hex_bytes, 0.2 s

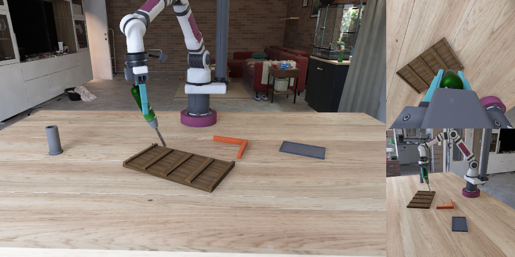R -157 238 841, 6 100 3, -38 -1 92, 35. Camera 410, 0 34 94, 100 0 0

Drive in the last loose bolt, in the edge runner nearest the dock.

7A787C76E7B594188DADF
